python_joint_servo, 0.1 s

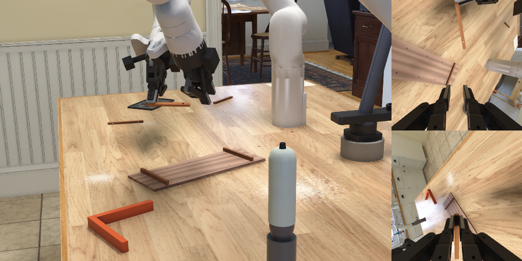R joints -36 36 -40 128 -72 21 48, 472 -173 147, 30 64 -71, -30 -64 -71, 9. L joints 12 37 -23 94 -25 60 23, 374 -23 182, -38 -44 -81, -53 -62 59, 24. Camera 678 1230 450, -21 -94 -27, -97 22 -3
right.servo_j([-0.637, 0.622, -0.698, 2.229, -1.255, 0.365, 0.846])
right.gripper.move(0.009)
left.servo_j([0.205, 0.654, -0.407, 1.635, -0.431, 1.051, 0.409])
left.gripper.move(0.024)

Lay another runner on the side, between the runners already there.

right.servo_j([-0.636, 0.622, -0.698, 2.229, -1.254, 0.365, 0.845])
right.gripper.move(0.000)
left.servo_j([0.154, 0.660, -0.443, 1.716, -0.564, 0.937, 0.413])
